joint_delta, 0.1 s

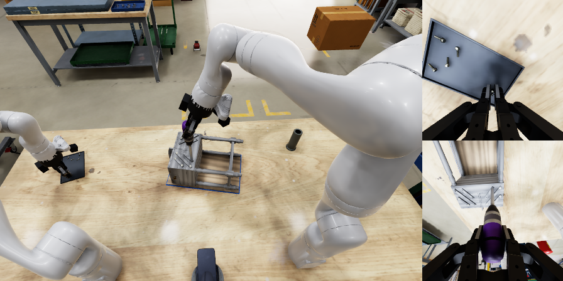R joints 90 17 65 98 -37 63 -120, 379 35 320, 10 37 -92, -97 26 0, 33. L joints -66 54 -50 105 55 49 33, 427 582 28, 0 0 -100, -72 -70 0, 6. Camera -84 -5 821, 63 -4 -77, -7 -100 0

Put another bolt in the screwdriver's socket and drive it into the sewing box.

R500502497509497491504489 L500502501500501499500499
